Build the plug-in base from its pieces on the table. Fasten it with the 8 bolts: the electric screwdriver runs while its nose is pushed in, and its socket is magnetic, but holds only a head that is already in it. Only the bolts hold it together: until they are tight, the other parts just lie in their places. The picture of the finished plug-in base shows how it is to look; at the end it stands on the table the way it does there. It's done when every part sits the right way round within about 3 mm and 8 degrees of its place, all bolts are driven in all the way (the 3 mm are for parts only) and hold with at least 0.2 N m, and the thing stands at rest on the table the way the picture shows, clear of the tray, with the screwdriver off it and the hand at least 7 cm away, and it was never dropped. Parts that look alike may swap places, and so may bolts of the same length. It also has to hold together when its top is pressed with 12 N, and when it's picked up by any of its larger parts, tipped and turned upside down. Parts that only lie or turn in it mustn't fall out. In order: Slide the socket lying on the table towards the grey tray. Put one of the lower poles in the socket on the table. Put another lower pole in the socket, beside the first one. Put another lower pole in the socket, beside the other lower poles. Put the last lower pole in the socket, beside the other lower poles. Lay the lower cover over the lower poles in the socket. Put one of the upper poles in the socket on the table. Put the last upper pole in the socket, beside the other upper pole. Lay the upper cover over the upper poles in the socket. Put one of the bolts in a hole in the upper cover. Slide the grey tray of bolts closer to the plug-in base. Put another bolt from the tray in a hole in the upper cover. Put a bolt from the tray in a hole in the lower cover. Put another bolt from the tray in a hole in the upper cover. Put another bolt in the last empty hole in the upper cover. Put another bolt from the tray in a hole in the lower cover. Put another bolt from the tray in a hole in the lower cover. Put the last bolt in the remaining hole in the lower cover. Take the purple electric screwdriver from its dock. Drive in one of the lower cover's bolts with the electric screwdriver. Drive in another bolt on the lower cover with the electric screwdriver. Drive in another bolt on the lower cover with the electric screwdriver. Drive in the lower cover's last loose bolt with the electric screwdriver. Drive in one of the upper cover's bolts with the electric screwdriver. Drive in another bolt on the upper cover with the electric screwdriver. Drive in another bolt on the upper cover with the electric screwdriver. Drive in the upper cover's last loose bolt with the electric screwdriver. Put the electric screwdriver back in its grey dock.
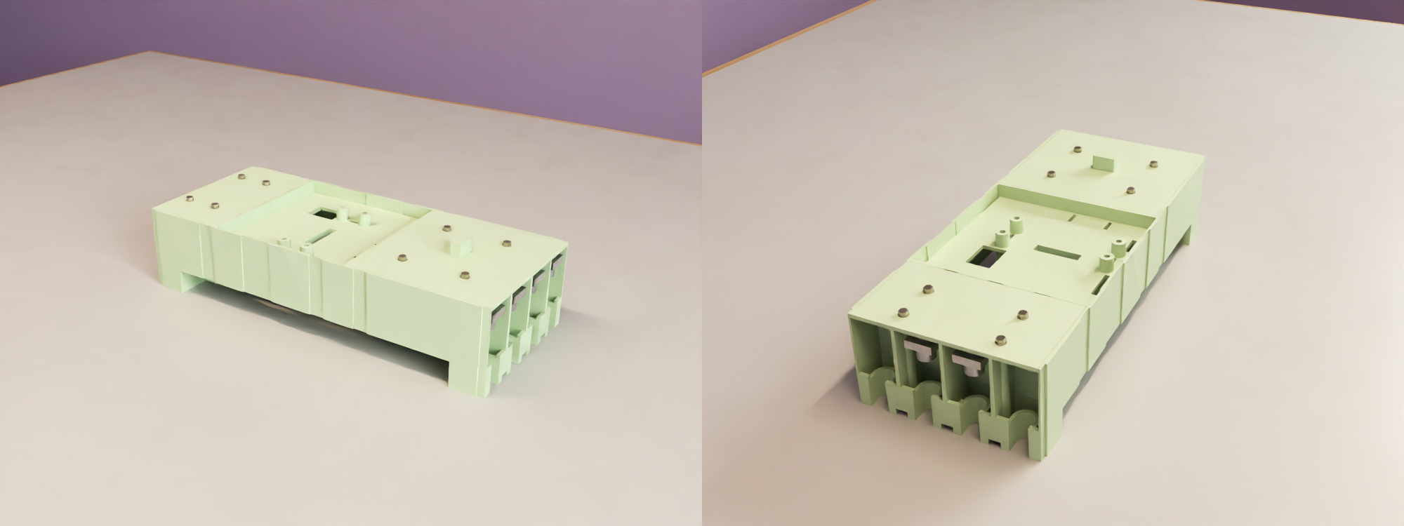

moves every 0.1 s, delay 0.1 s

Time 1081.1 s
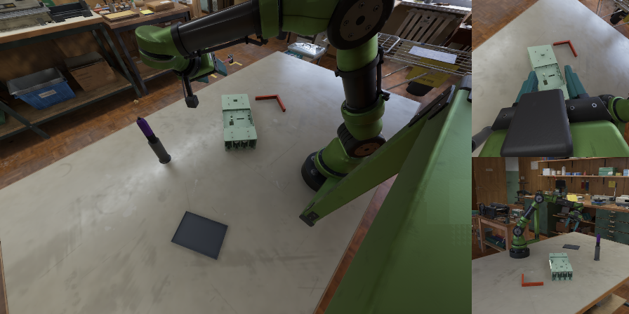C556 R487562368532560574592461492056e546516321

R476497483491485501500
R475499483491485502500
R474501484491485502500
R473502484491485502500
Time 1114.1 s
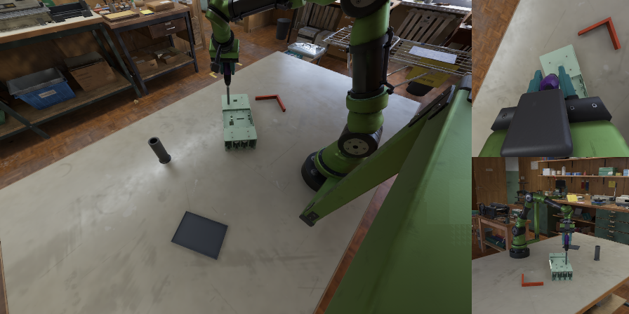C556 R496579408504587550600500491033e559512341

R500506500
R501506500
hold
R500505500
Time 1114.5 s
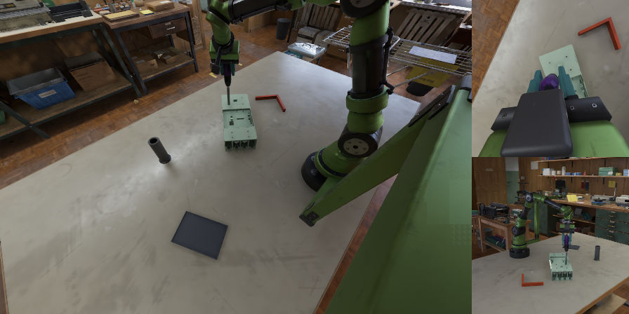C556 R496580408505586550600500491033e559512341

hold
hold
R500505499
hold
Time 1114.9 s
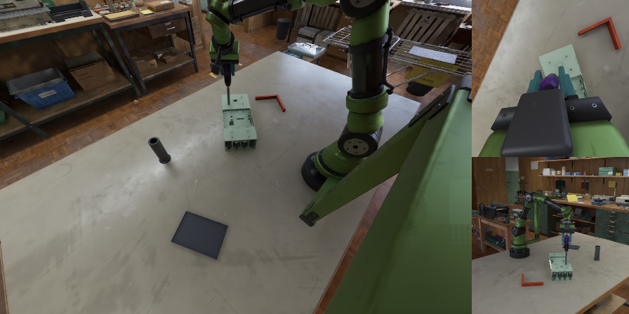C556 R496580408505586550600500491033e559512341

hold
R500505500
hold
hold
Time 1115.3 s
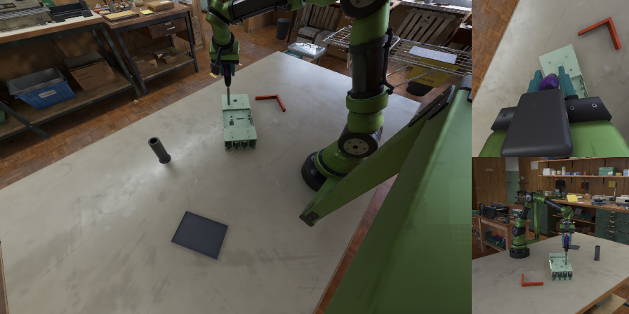C556 R496580408505586550600500491033e559512341

hold
R499505500
hold
hold
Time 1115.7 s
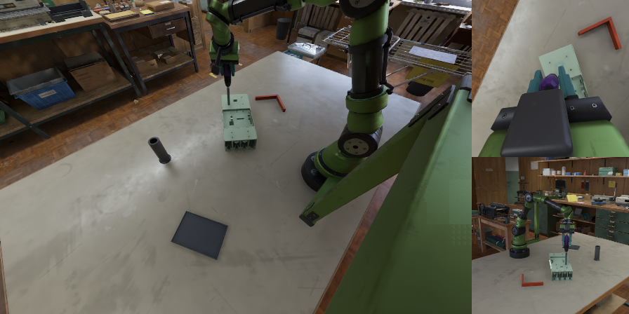C556 R496581408505586550600499491033e559512341

R500505499
hold
hold
hold
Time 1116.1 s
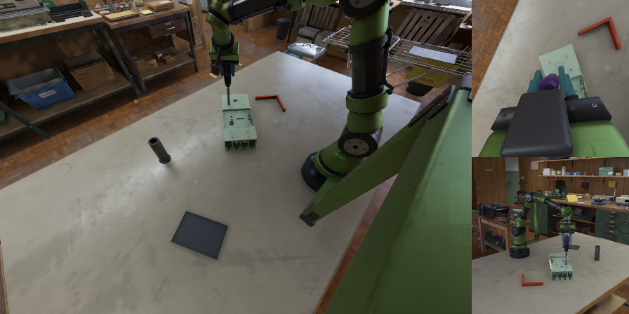C556 R496581408505586550600500491033e559512341

hold
R500505500
hold
hold
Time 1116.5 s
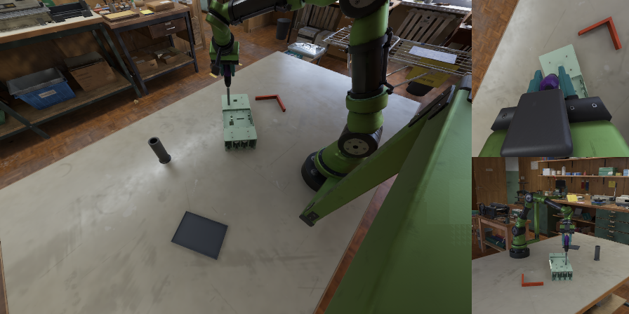C556 R496581408505586550600500491033e559512341

hold
hold
R500505500
hold
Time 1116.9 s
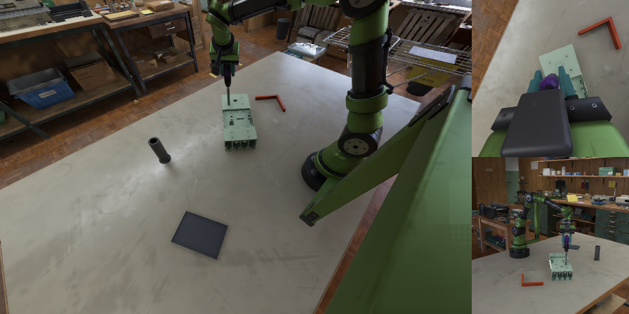C556 R496581408505586550600500491033e559512341

hold
R500505499
hold
hold
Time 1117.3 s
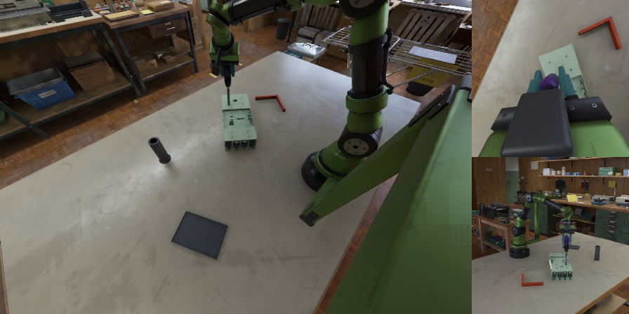C556 R496581408505586550600500491033e559512341

R500505500
hold
hold
hold
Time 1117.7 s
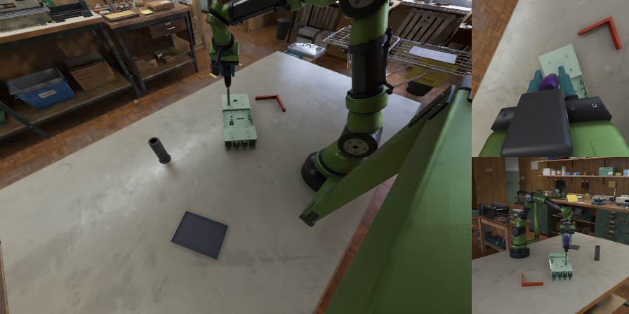C556 R496581408505586550600500491033e559512341

hold
hold
hold
hold
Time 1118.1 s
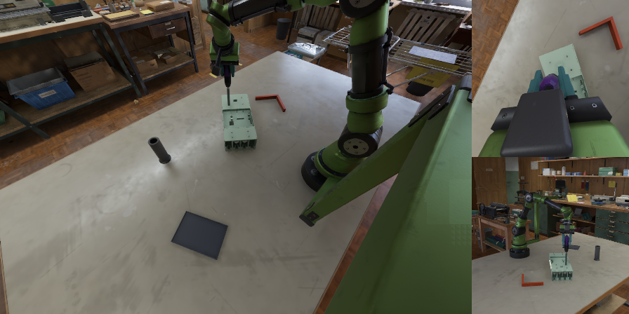C556 R496581408504586550600500492032e559512341

hold
hold
hold
hold
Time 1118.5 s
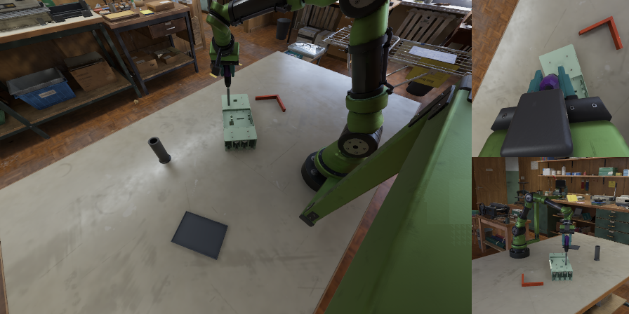C556 R496581408504586550600500492032e559512341

hold
hold
hold
hold
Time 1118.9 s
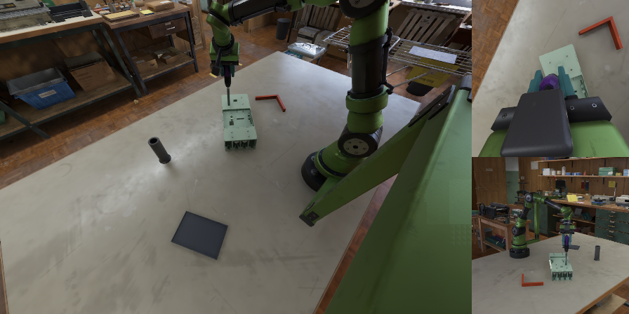C556 R496581408504586550600500491032e559512341

hold
hold
hold
hold
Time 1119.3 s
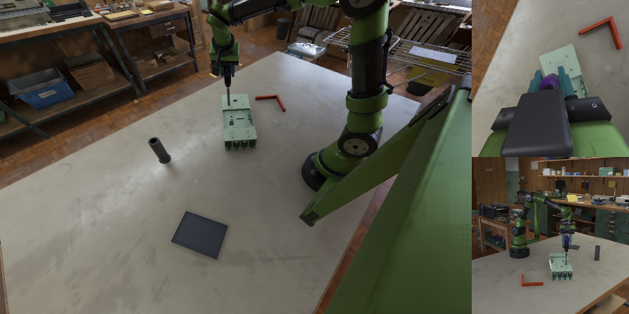C556 R496581408504586550600500491032e559512341

hold
hold
hold
hold
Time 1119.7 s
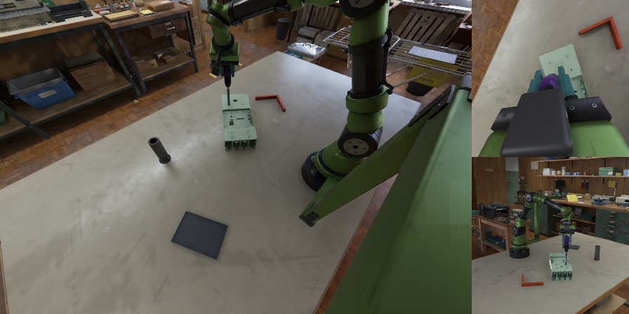C556 R496581408504586550600500491032e559512341

hold
hold
hold
hold
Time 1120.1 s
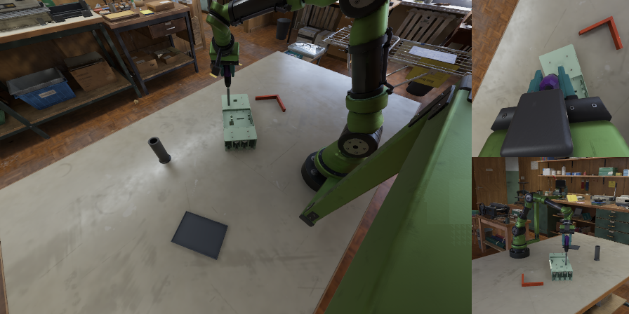C556 R496581408504586550600500491032e559512341

hold
R501503499
R501502499
R501501500
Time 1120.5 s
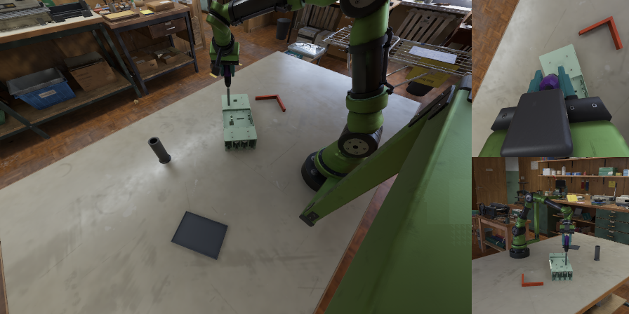C556 R496581408504586550600500491032e559512341

R500499500
R500497500
R500495499
R500491500
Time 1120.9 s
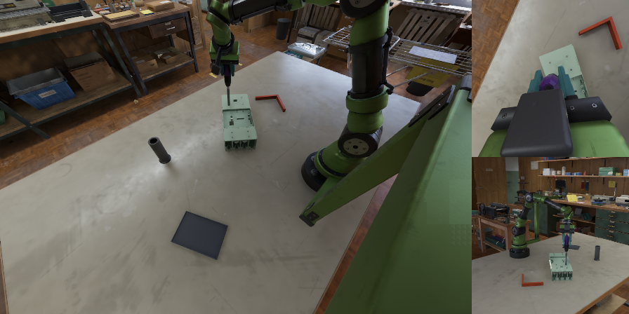C556 R496581408504586550600500491032e559512341

R500488501
R500490506
R499491513
R498492521
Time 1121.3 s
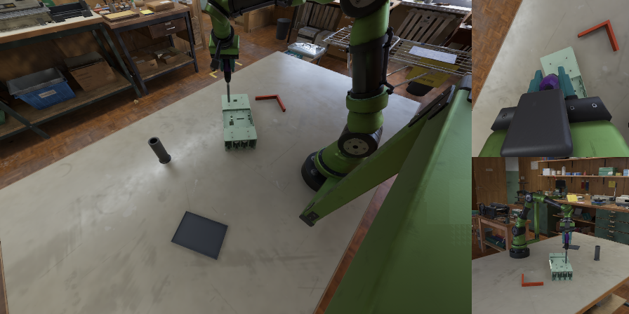C556 R496576410505587550600500491032e559512341

R498494526
R499495523
R500496515
R500498507
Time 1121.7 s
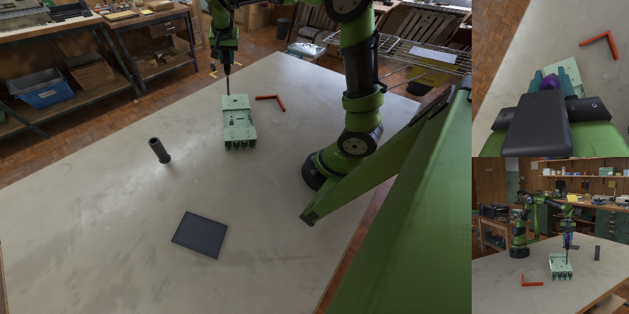C556 R496574419505587550600500491032e556515346

R500499503
hold
hold
hold
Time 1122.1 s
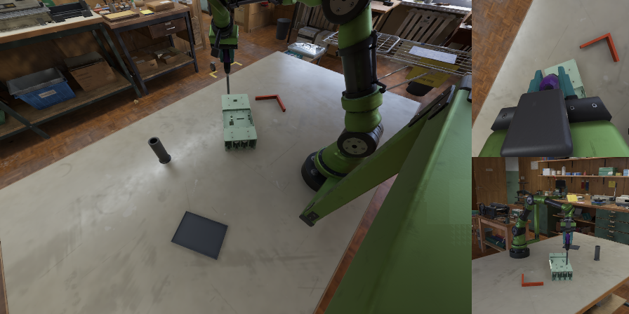C556 R496574421505587550600500491032e556516347

hold
hold
hold
hold
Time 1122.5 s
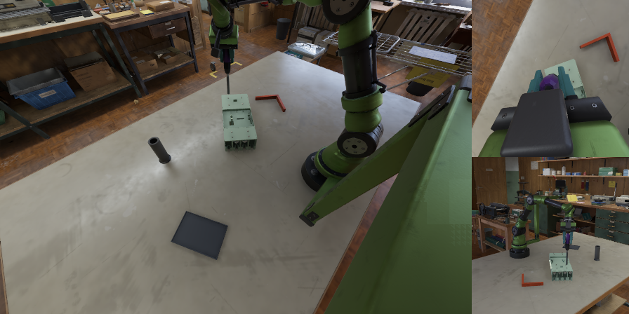C556 R496574421505587550600500491032e556516347

hold
hold
hold
hold
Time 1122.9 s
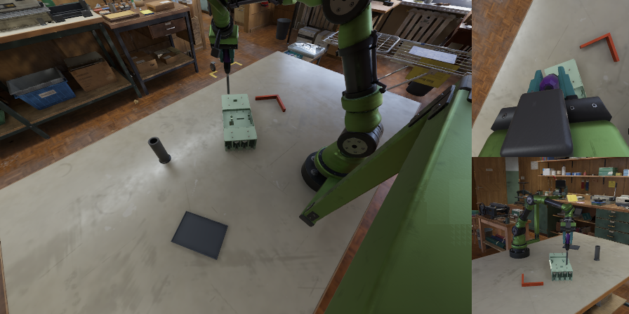C556 R496574421505587550600500491032e556516347

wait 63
R499501499
R498503499
R498505499
R499505499e501501504
R499505500
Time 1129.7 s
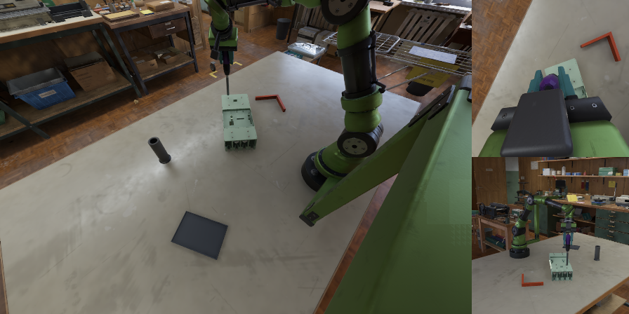C556 R495575420505587550600500491032e555516347

R500505500
R500505499
R500504499
R500504500
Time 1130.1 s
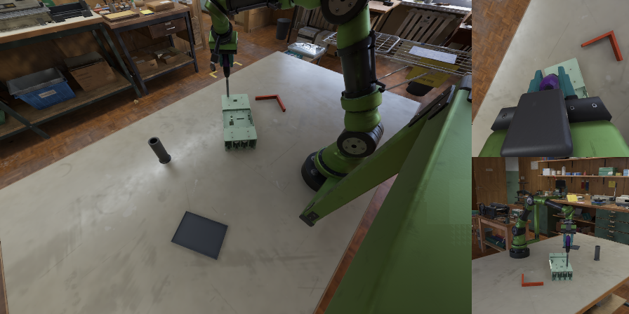C556 R495578420505587550600500491032e556516348

R500504500
R501503500
R501503499
R500504499
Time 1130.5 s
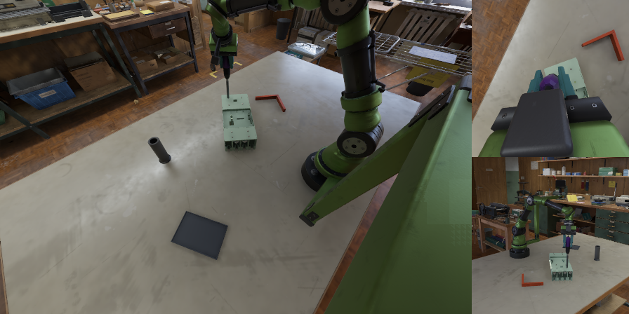C556 R495579420504586550600500491032e556516348

R500505499
R500506500499500500500
R500507500
hold
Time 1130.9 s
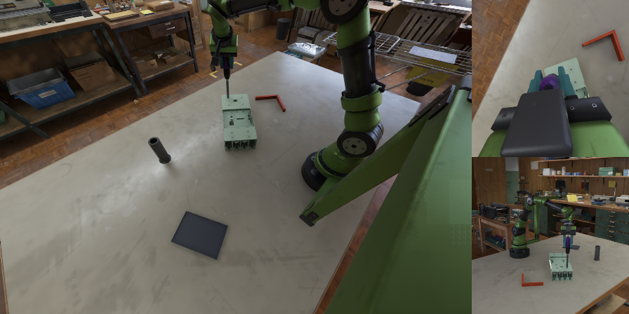C556 R495580420504586550600500492032e556516348

hold
R500506498
hold
R500505499
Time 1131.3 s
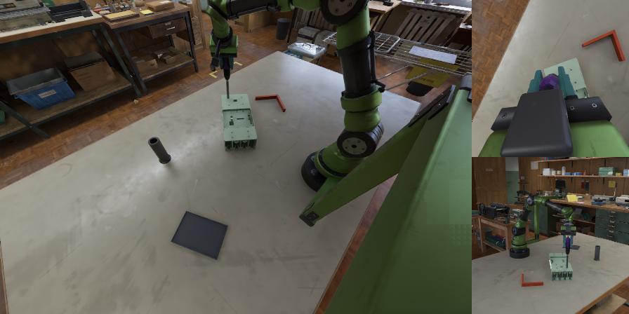C556 R495580420504586550600500491032e556516348

hold
R500505499
hold
hold
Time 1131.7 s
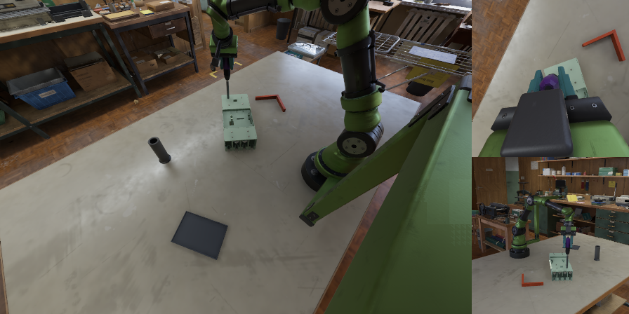C556 R495580420504586550600500491032e556516349

hold
R500505499
hold
hold
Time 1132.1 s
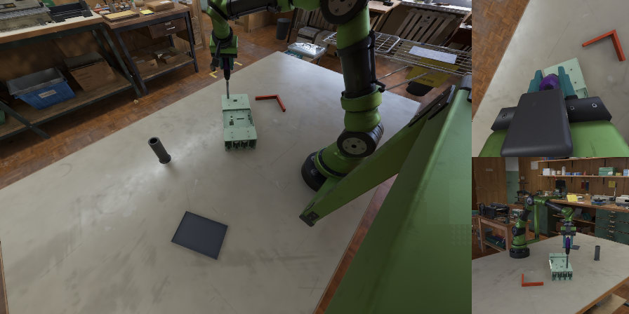C556 R495581420504586550600500491032e556516349

R500505500
hold
R500505499
hold
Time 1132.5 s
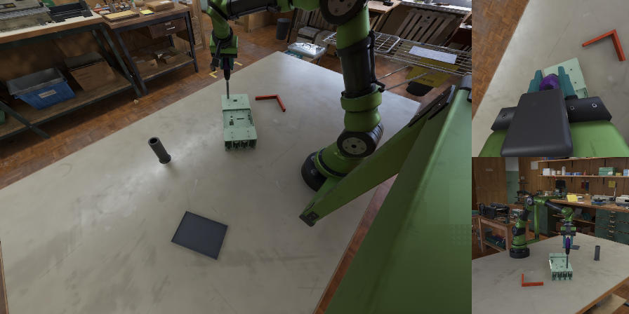C556 R495581421504586550600500491032e556516349

R500505499
hold
hold
R499505499
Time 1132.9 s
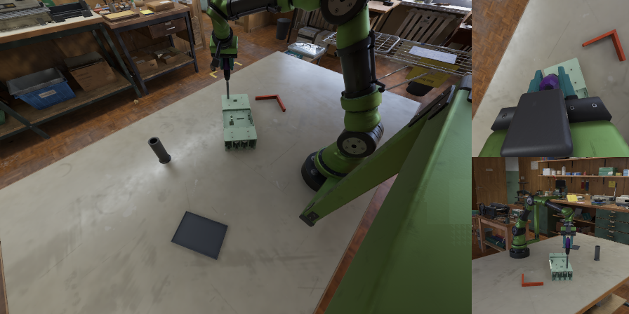C556 R495581421504586550600500491032e556516349

hold
hold
hold
R500505499
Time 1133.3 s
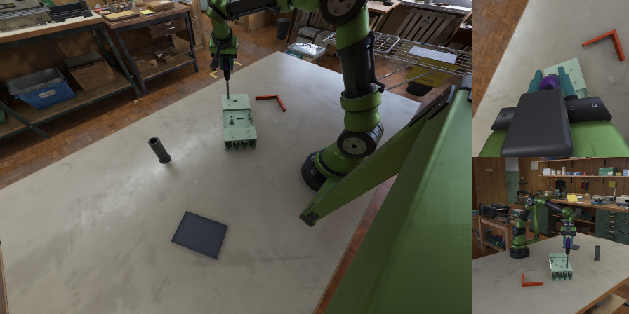C556 R495581421504586550600500491032e555516349

hold
R500505500
R500506500
hold
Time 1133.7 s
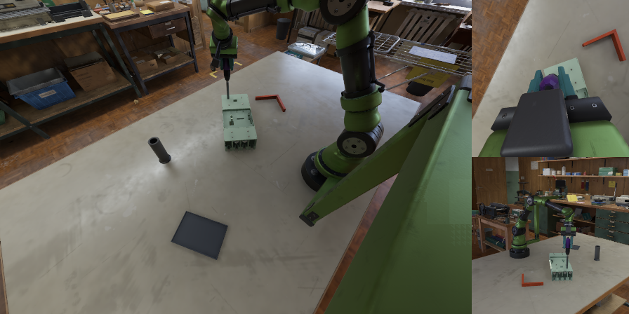C556 R495581421504586550600500491032e556516349

hold
hold
hold
hold
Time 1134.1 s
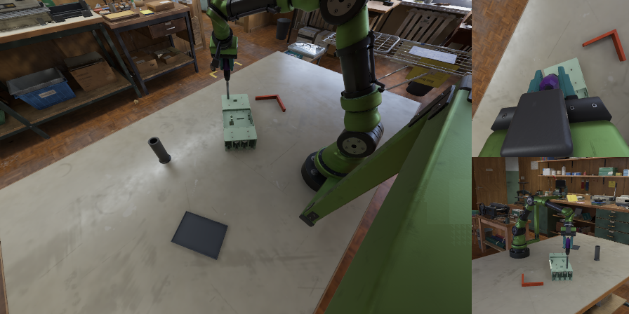C556 R495581421504587550600500492032e555516349

hold
hold
hold
hold
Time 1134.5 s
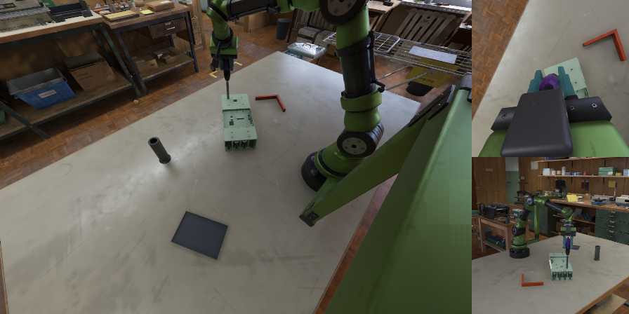C556 R495581421504587550600500492032e556516349

hold
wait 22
R500504499
R500503499
R500502499
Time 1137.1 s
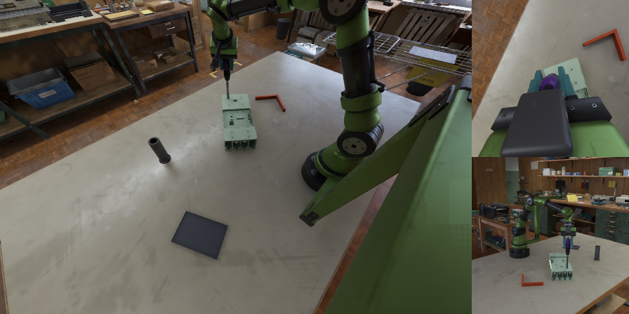C556 R495581421504586550600500492032e556516349

R500501499
R500499499
R500497499
R500494499
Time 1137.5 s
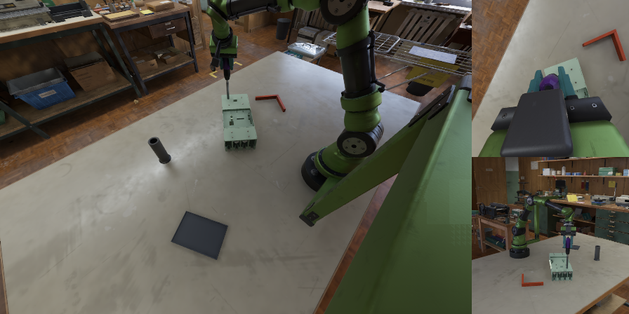C556 R495581421504586550600500491032e556516349

R501491499
R503489500
R508491501
R515491501
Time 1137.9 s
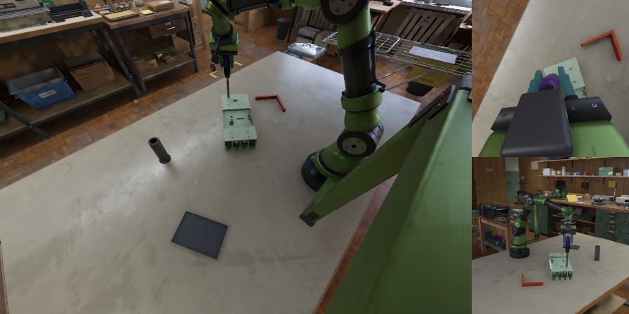C556 R495578420504587549600500492032e556516348

R522493501
R525494502
R525494502
R522495502
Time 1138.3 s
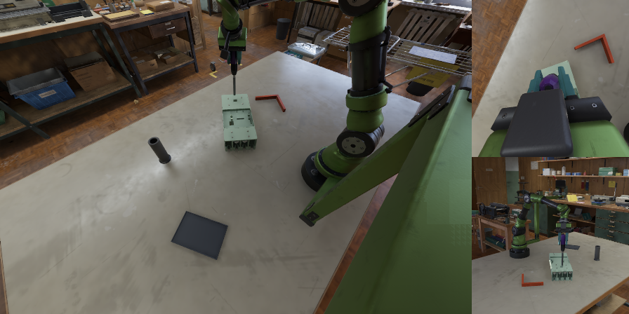C556 R504575421504587550600500492032e562512346

R516497502
R509498501
hold
hold
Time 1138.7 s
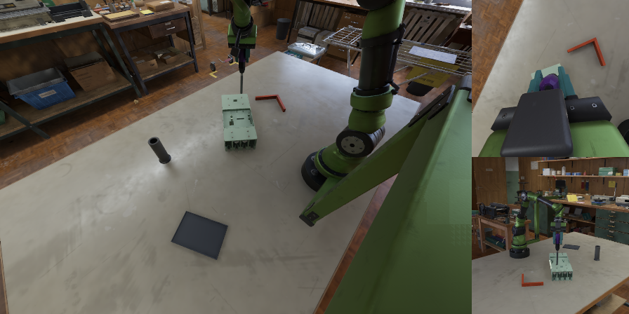C556 R511574422504587550600500492032e567510343

R500499500
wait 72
R500501500
R500503500
R500504501
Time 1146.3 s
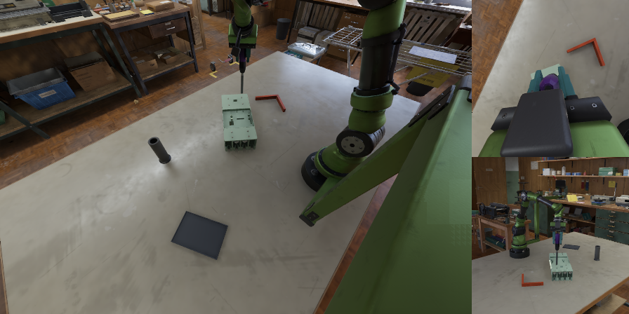C556 R511574422504587550600500491032e567510343

R500505501
R500505501
R500505500
R500505500
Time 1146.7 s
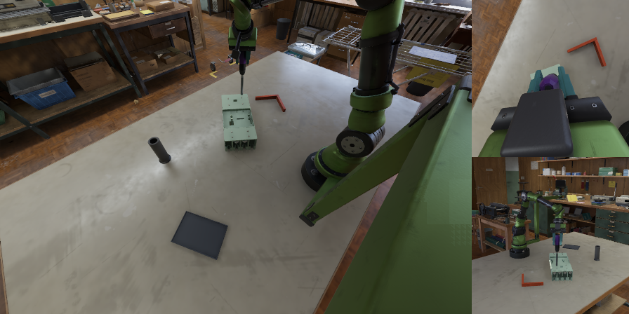C556 R511576422504587550600500491032e566510344

R500505500
R500505500
R500505500
R500504500
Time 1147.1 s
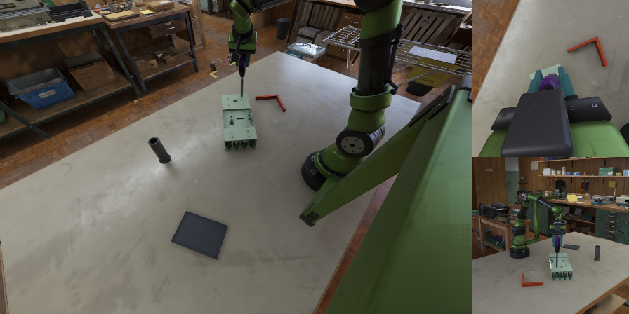C556 R511578422504587550600500491032e566510344

R500503500
R500504500
R500505500
R500506499
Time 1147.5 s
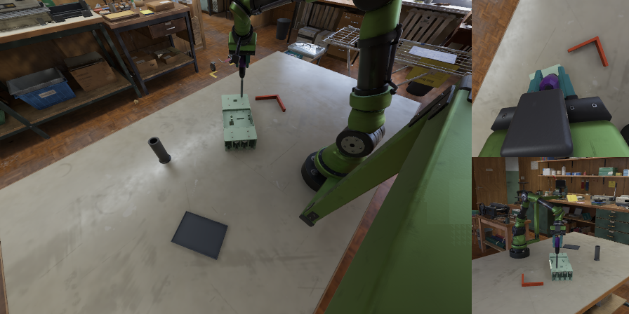C556 R511579422504587550600500491032e566510345

R500506499
R500506500
hold
hold
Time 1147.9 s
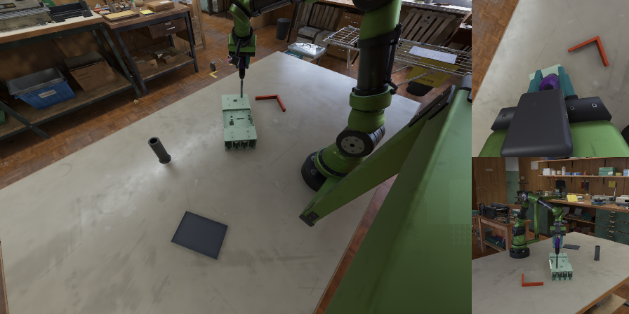C556 R511580422504587550600500492032e566510345

R501504500
hold
R501505500
hold
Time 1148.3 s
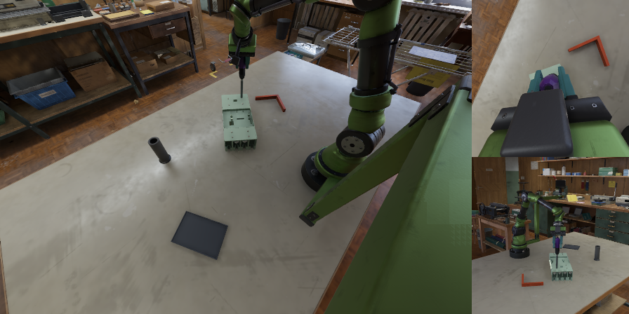C556 R511580422504587550600500492032e566510345

hold
hold
hold
R501505500
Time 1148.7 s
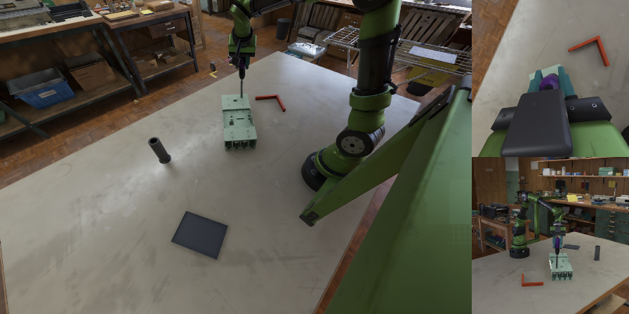C556 R511581422504587550600500492032e566510345

hold
R501505500
R501505500
hold
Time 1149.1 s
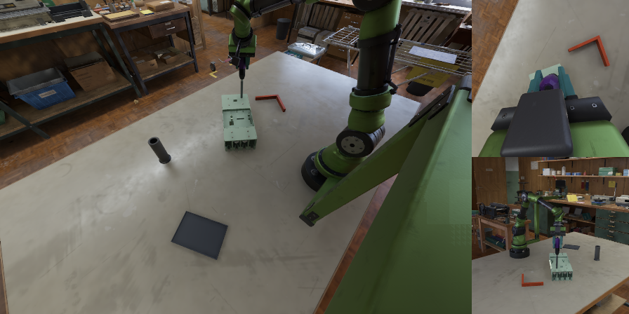C556 R511581422504587550600500492032e566510345

R501505500
hold
R501505500
hold
